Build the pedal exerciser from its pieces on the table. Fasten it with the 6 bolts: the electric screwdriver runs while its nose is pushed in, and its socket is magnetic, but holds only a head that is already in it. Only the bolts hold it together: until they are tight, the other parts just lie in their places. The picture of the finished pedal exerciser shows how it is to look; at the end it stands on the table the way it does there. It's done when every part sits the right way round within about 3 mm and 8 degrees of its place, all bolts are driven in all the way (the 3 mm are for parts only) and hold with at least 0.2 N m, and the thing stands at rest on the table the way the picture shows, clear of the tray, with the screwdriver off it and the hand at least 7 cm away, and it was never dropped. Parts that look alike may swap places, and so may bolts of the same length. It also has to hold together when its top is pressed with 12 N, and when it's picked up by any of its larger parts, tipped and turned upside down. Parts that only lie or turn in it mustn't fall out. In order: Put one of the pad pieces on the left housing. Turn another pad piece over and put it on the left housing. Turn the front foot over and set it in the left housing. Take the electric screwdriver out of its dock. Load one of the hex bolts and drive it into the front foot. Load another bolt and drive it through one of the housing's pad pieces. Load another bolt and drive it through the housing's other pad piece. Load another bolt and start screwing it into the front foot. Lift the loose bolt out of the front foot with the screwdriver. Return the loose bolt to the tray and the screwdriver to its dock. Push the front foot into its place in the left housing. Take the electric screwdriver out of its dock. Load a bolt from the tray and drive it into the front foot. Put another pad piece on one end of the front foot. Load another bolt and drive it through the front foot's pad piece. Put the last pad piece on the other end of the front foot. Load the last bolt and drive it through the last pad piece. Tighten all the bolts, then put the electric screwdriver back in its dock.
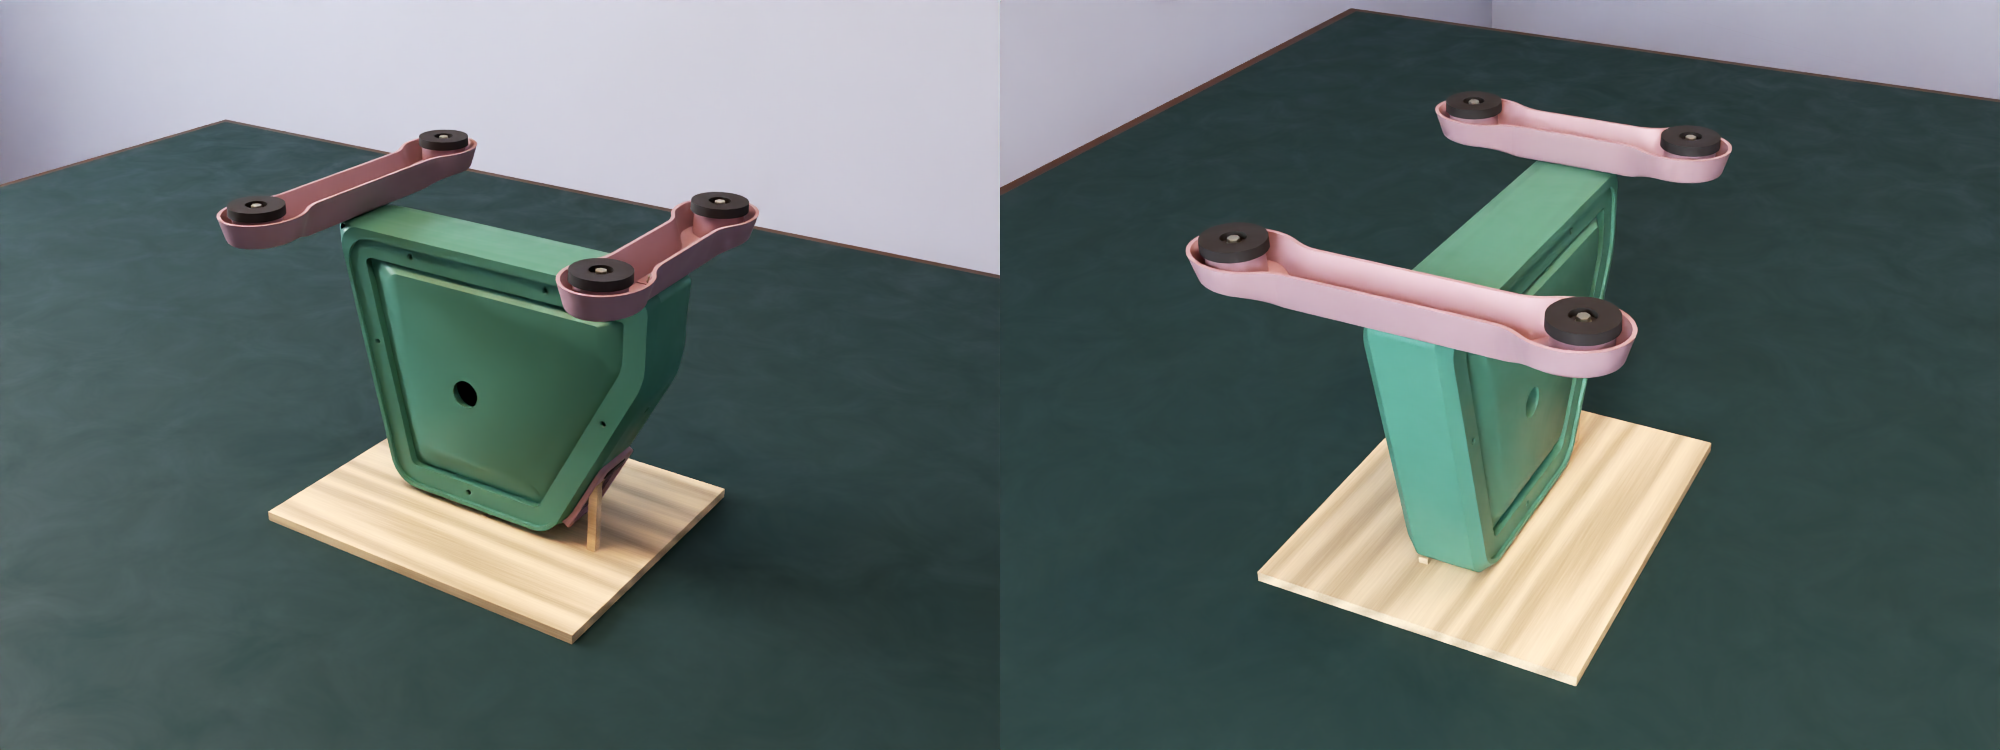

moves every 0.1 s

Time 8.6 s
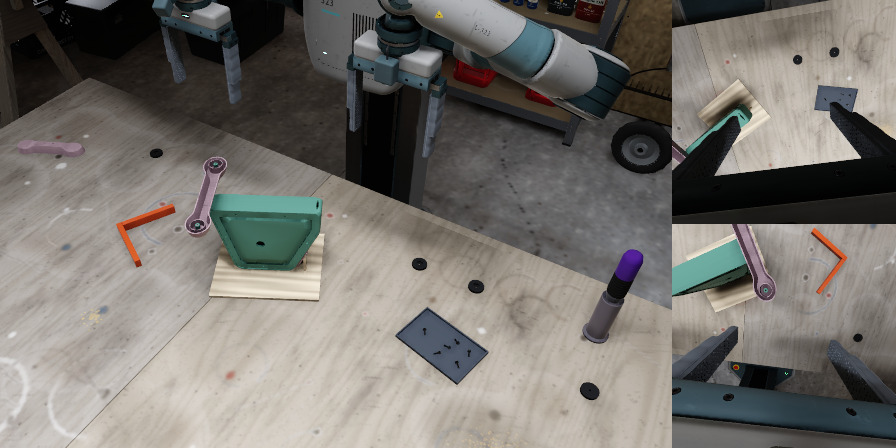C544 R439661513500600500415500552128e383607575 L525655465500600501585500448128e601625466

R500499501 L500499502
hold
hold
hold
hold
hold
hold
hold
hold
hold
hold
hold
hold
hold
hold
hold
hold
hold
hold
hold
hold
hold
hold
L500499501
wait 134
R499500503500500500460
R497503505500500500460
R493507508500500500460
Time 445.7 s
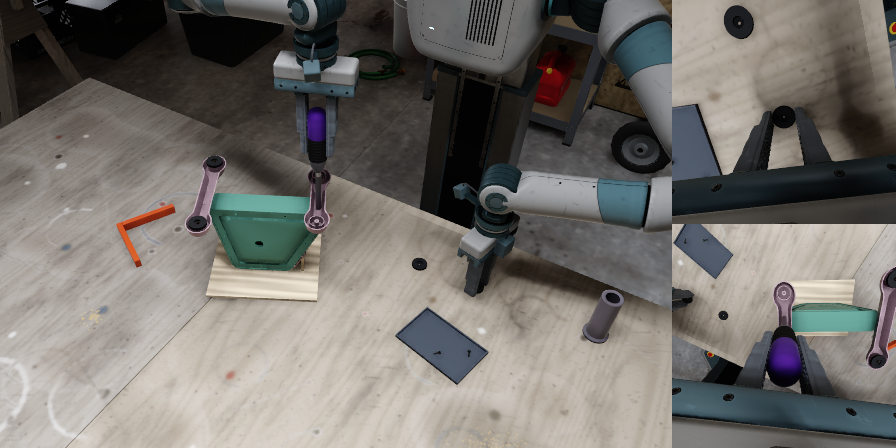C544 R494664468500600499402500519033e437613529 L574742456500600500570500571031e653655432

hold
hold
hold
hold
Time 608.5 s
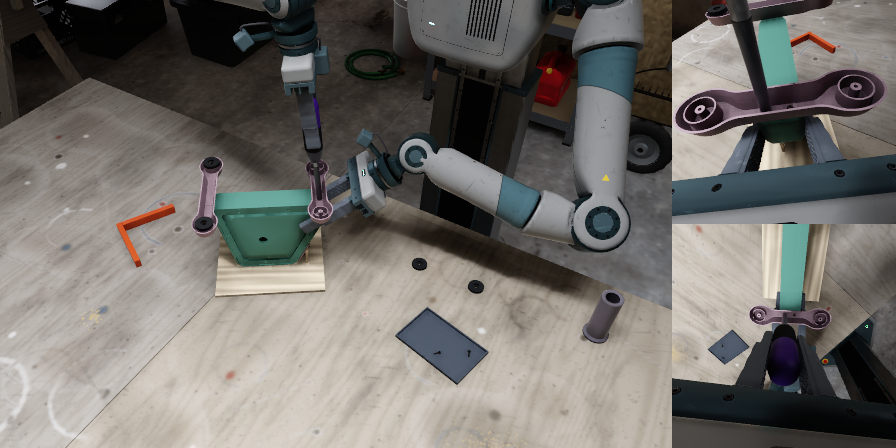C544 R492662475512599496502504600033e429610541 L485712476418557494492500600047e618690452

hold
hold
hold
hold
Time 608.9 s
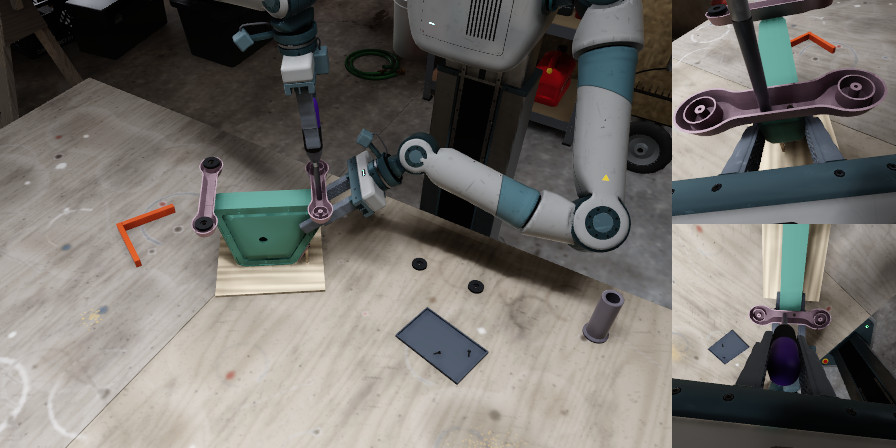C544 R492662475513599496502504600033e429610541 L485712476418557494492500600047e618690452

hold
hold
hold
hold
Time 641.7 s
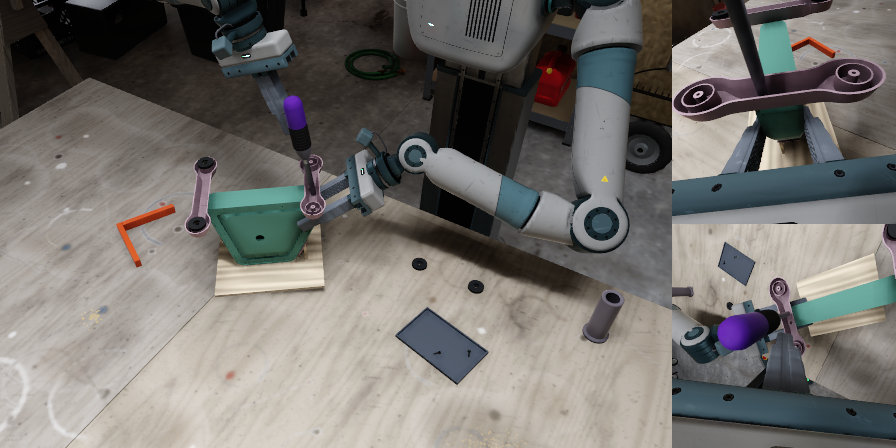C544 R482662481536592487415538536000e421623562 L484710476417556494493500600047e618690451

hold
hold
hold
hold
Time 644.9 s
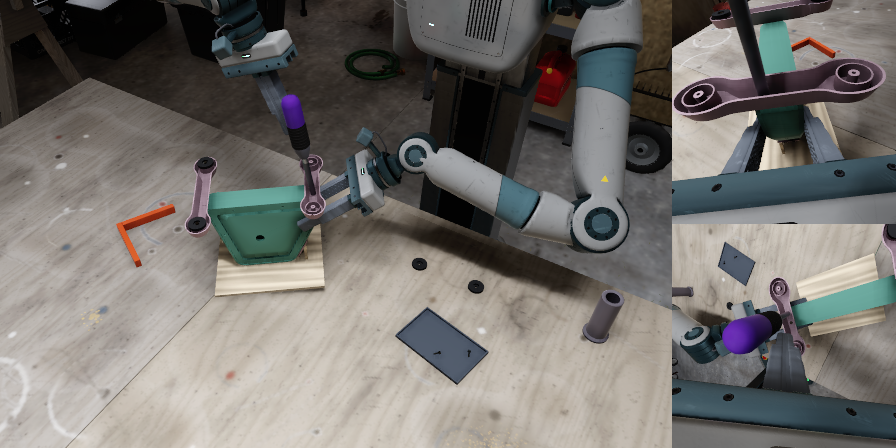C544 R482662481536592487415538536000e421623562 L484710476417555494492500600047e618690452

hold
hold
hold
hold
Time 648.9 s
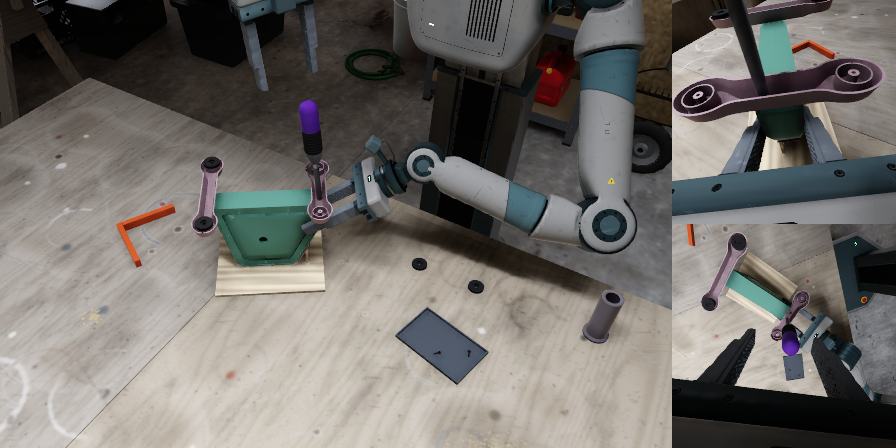C544 R482633477510600501587491549080e432582547 L486713476414551494493500600047e624693454

R507502498505549500500
R507502497505550500500
R507502497504550500500e506487499
R507502496504550501500
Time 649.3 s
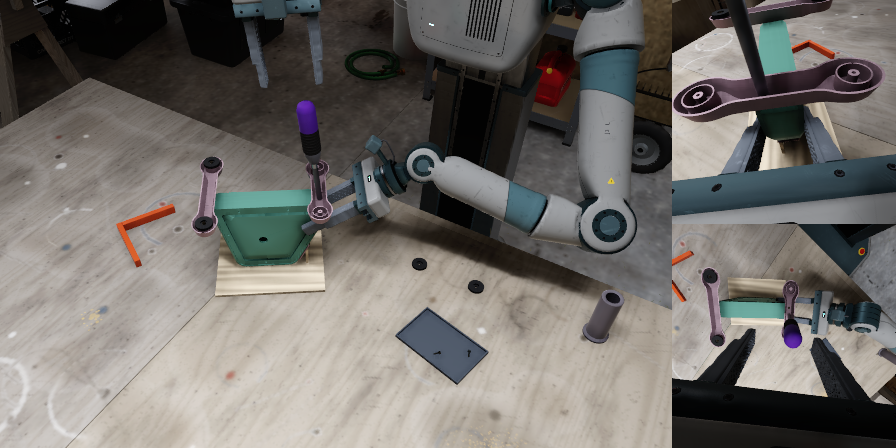C544 R484634476510599501599490490080e433579547 L486713476414551494493500600047e624693454

R508501496504549501500
R508501496505549500500
R508501497505549500500
R507501497505549500500
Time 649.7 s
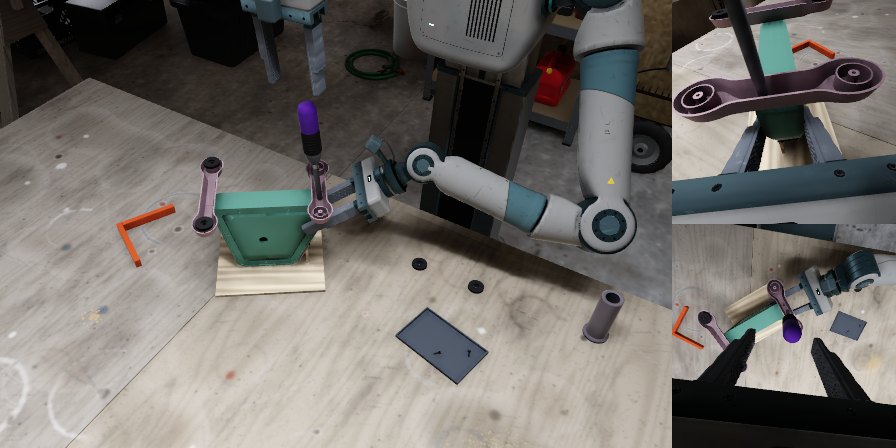C544 R486634475510599501584492446080e436575547 L486713476414551494493500600047e623693454

R507500497505548501500e509484498
R507501498504544501500
R506501498504539501500
R505501499503530500500
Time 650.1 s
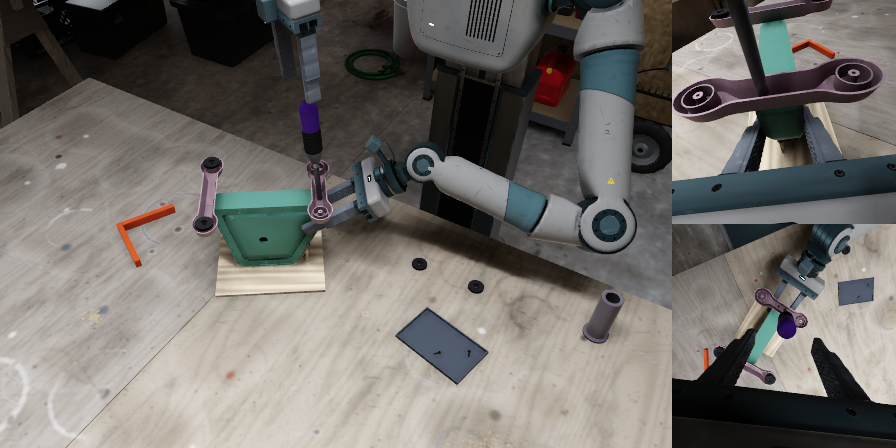C544 R488635474510600501548496412080e438570547 L486713476414551494493500600047e623693454

R503500500502522500500
R502499500501513500500
hold
hold
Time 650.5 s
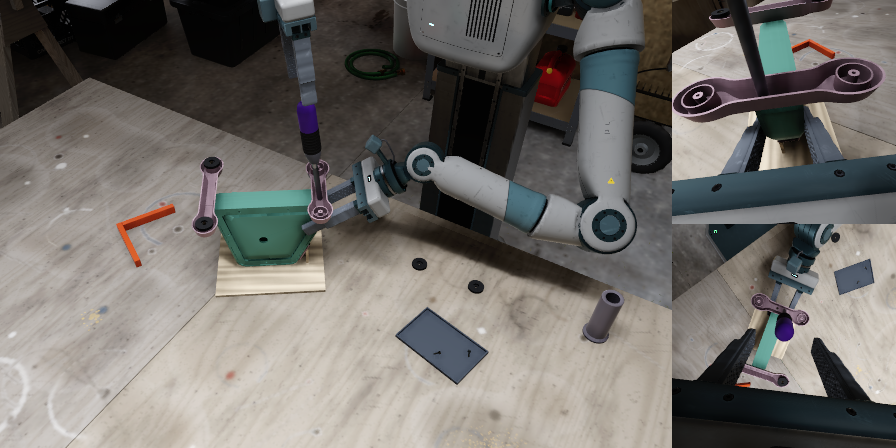C544 R488635473510600501530498405080e439568547 L486713476414551494493500600047e623693454

R501499500500501500500
hold
hold
hold
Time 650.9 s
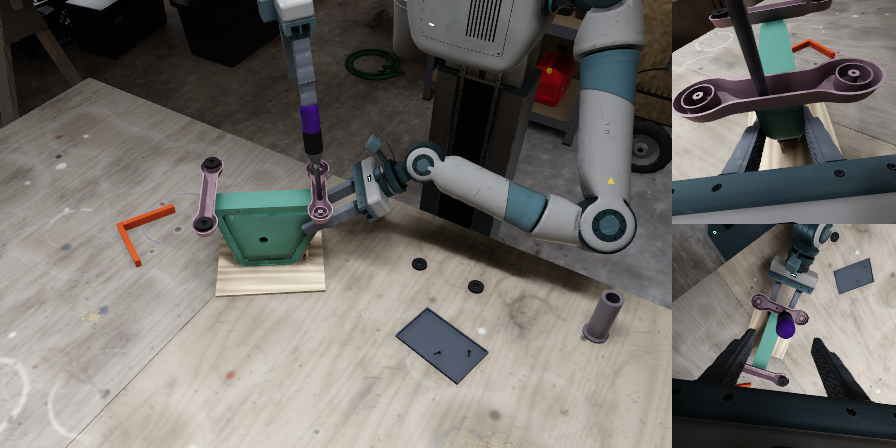C544 R488635473510599501529498404080e439568547 L486713476414551494493500600047e623693454

hold
hold
hold
hold
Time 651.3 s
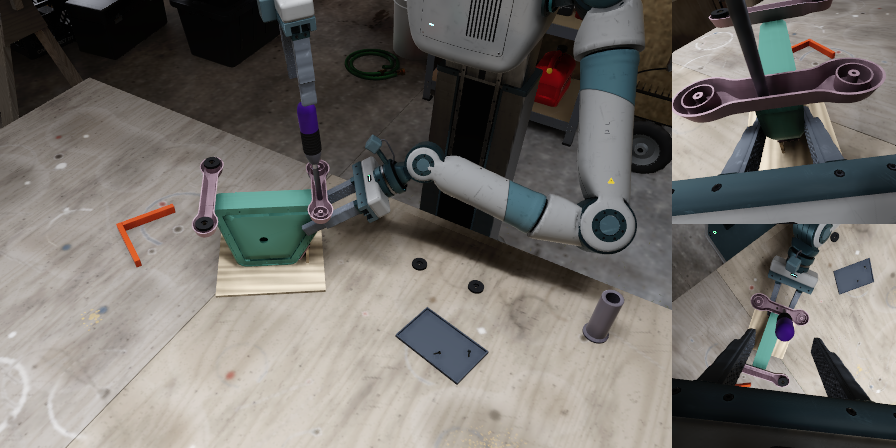C544 R488635473510599501529498404080e439568547 L486713476414551494492500600047e623693454

hold
hold
hold
hold
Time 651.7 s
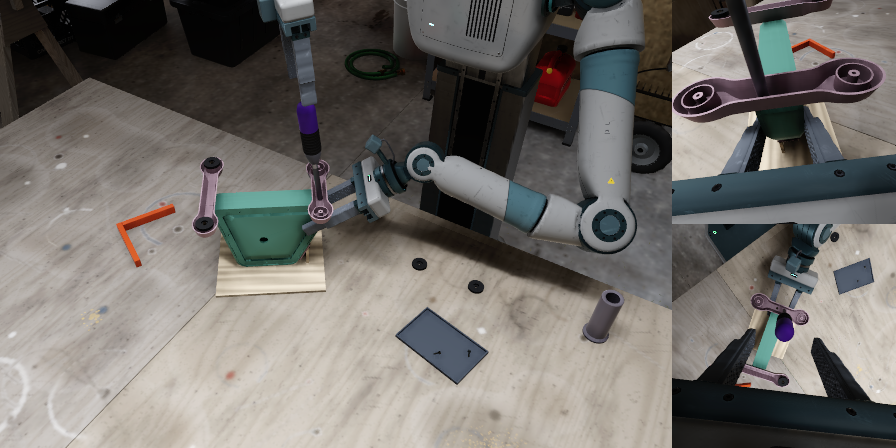C544 R488635473510599501529498404080e439568547 L486713476415552493492500600047e623693454

hold
hold
hold
hold
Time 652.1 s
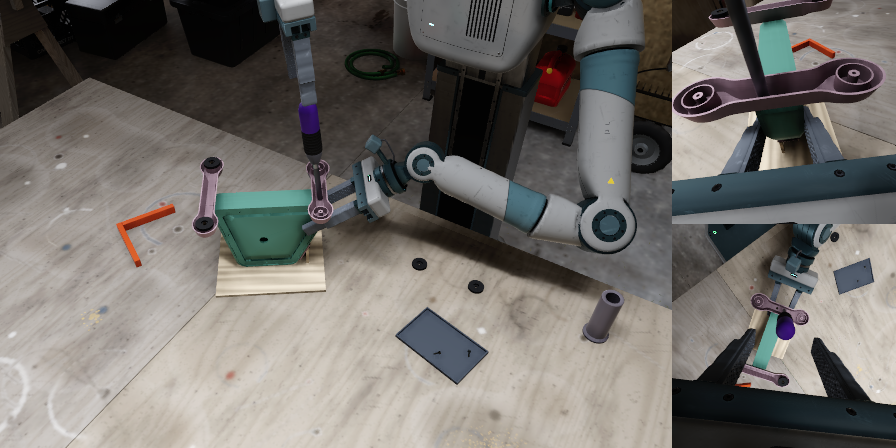C544 R488635473510599501529498404080e439568547 L486713476415552493492500600047e623693454

hold
hold
hold
hold
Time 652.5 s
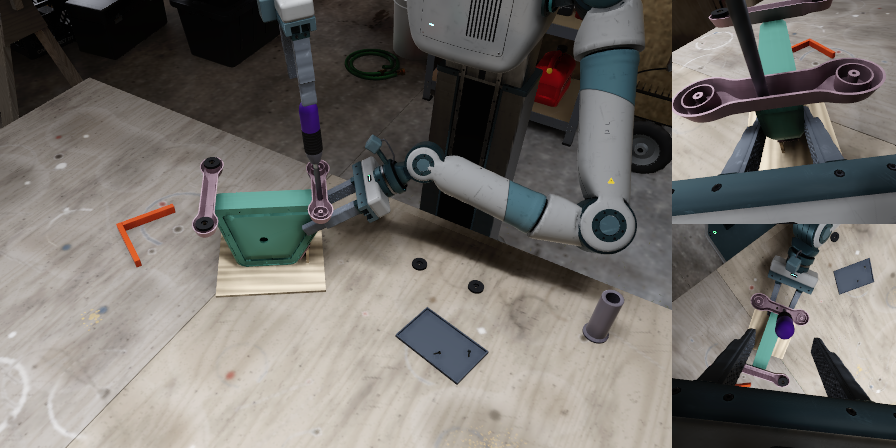C544 R488635473510599501529498404080e439568547 L486713476415552493492500600047e623693454

hold
hold
hold
hold
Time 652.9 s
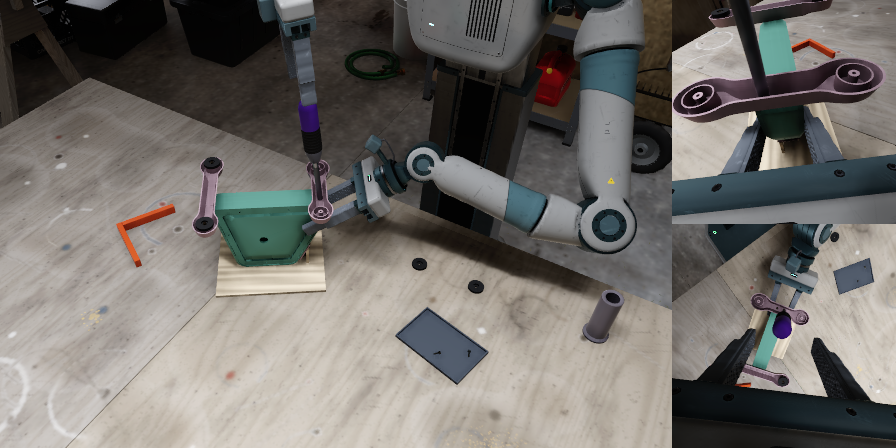C544 R488635473510599501529498404080e439568547 L486713476415552493492500600047e623693454

hold
hold
hold
hold
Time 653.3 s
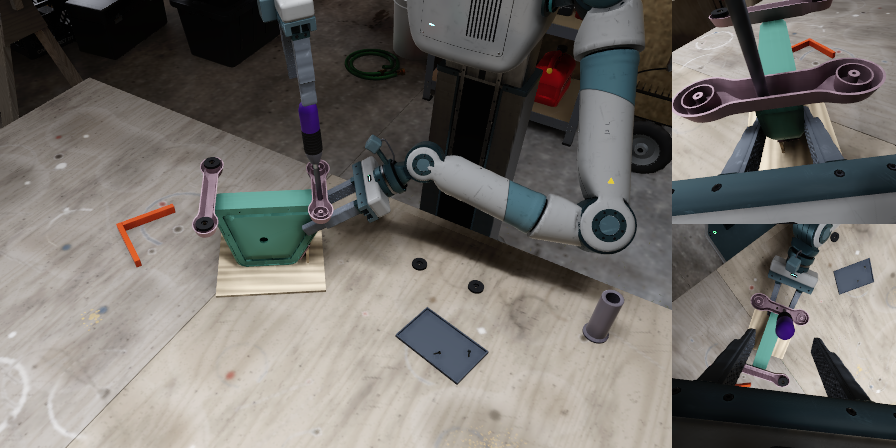C544 R488635473510599501529498404080e439568547 L486713476415552493492500600047e623693454

hold
hold
hold
hold
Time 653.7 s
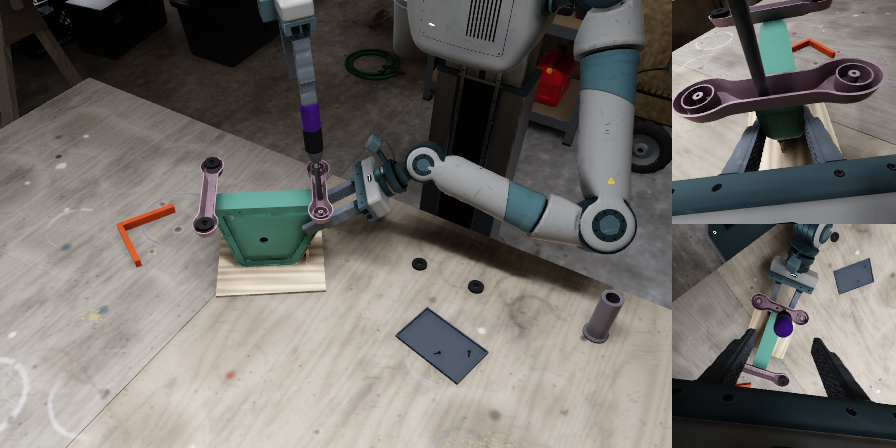C544 R488635473510599501529498404080e439568547 L486713476415552493492500600047e623693454

L500499501
hold
hold
hold
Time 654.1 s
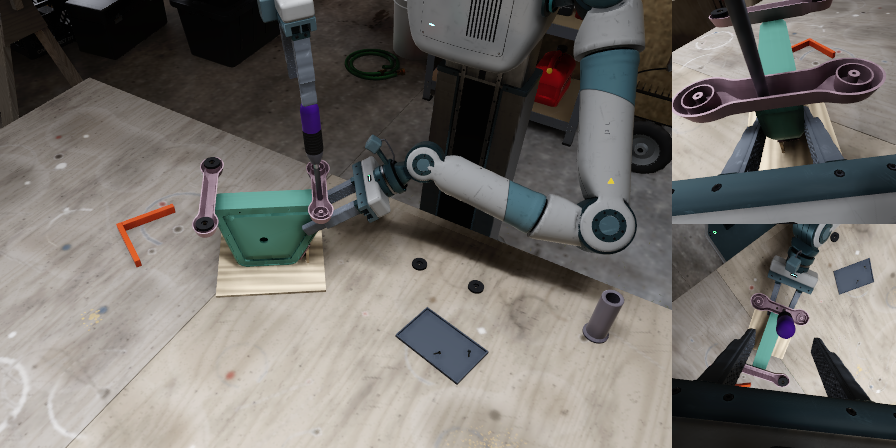C544 R488635473510599501529498404080e439568547 L486713476415552493492500600047e623693454

hold
hold
hold
hold
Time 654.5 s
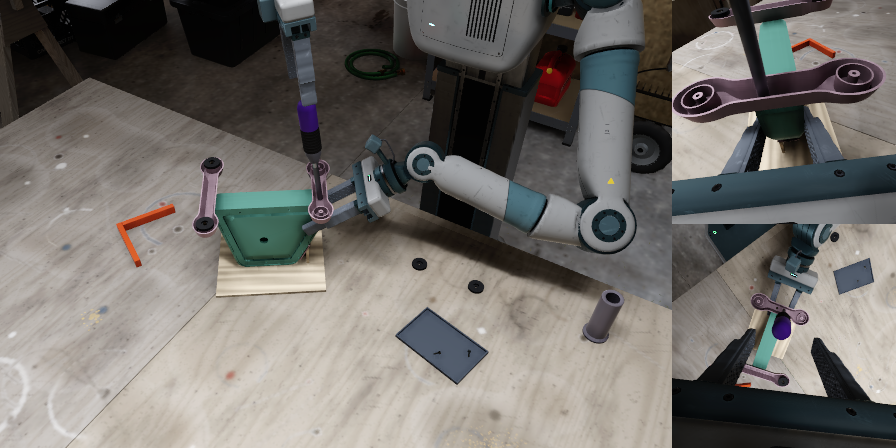C544 R488635473510599501529498404080e439568547 L486713476415552493492500600047e623693454

hold
hold
hold
hold
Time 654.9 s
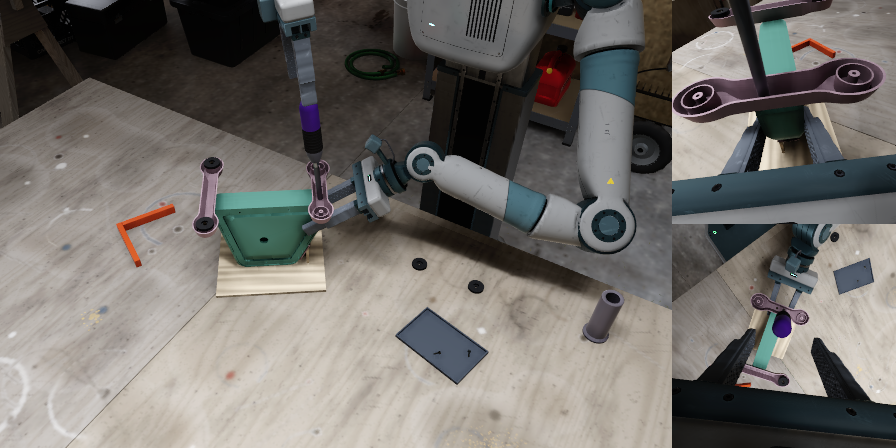C544 R488635473510599501529498404080e439568547 L486713476415552493492500600047e623693454

hold
hold
hold
hold
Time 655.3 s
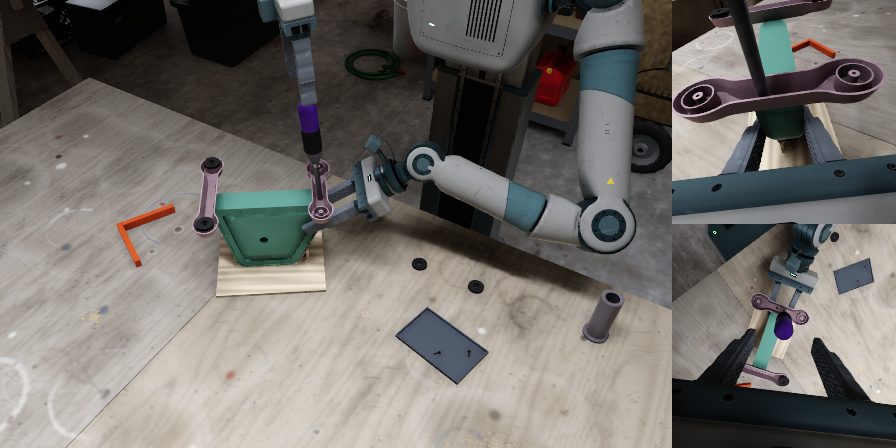C544 R488635473510599501529498404080e439568547 L486713476415552493492500600047e623693454

hold
hold
hold
hold
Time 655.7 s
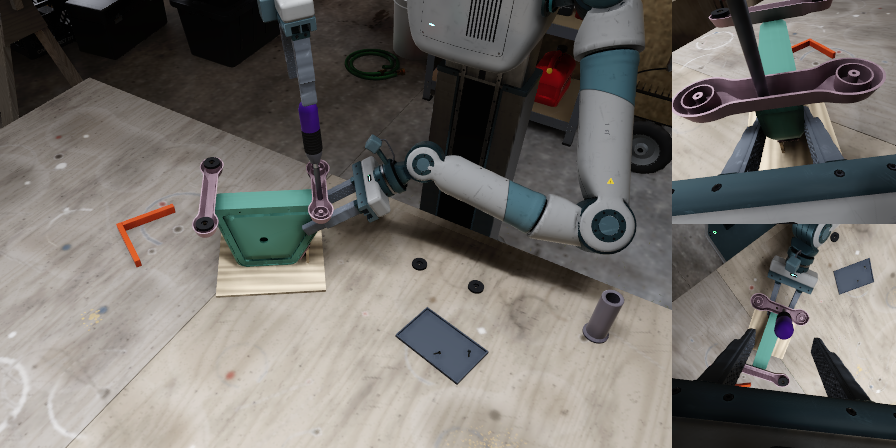C544 R488635473510599501529498404080e439568547 L486713476415552493492500600047e623693454

hold
hold
hold
hold
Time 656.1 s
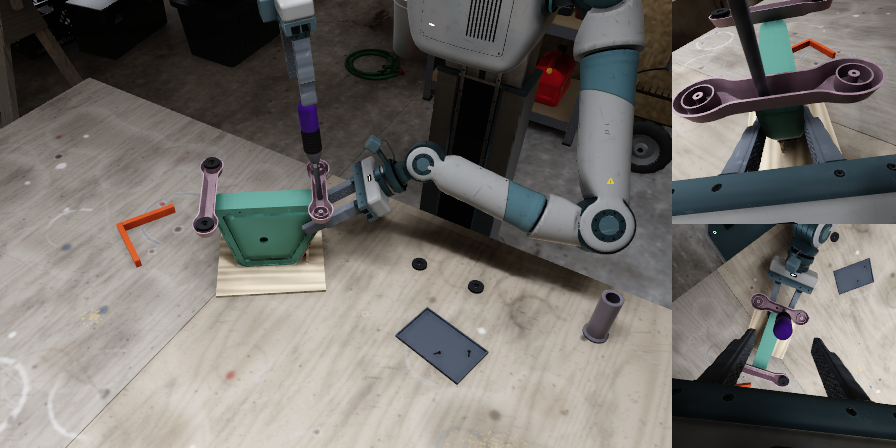C544 R488635473510599501529498404080e439568547 L486713476415552493492500600047e623693454

hold
hold
hold
hold
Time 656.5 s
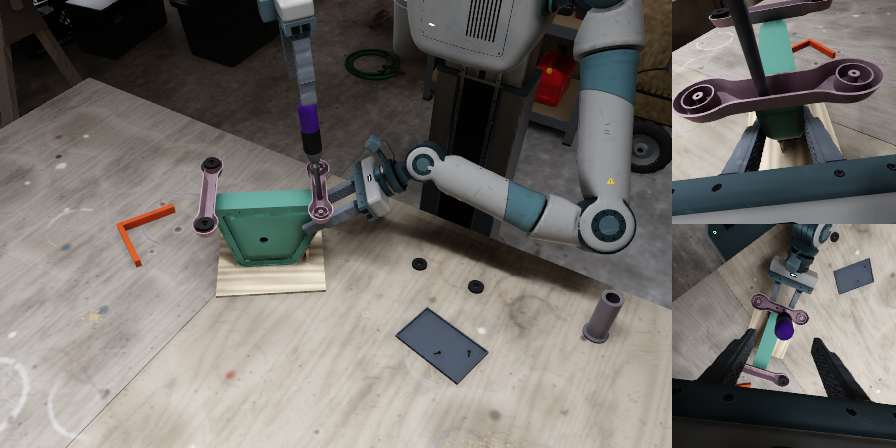C544 R488635473510599501529498404080e439568547 L486713476415552493492500600047e623693454

hold
hold
hold
hold
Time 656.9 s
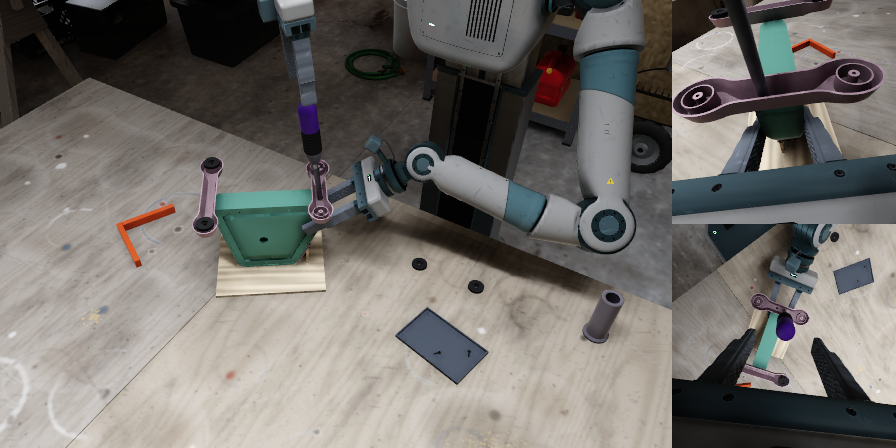C544 R488635473510599501529498404080e439568547 L486713476415552493492500600047e623693454

hold
hold
hold
hold
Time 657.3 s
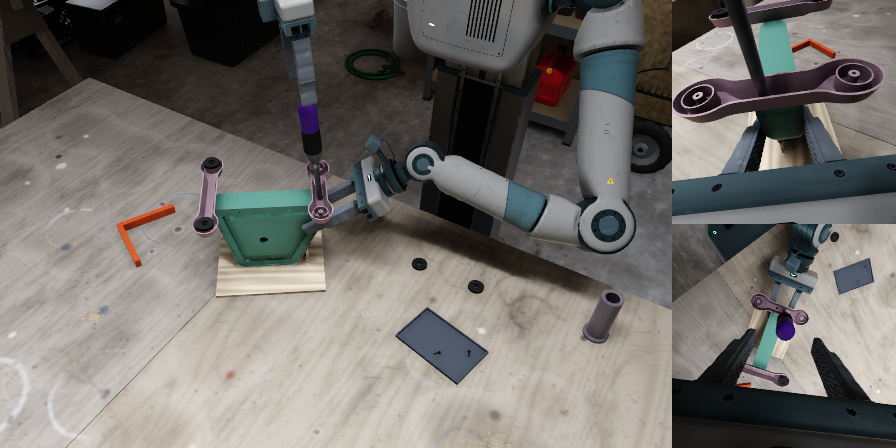C544 R488635473510599501529498404080e439568547 L486713476415552493492500600047e623693455

hold
hold
hold
hold
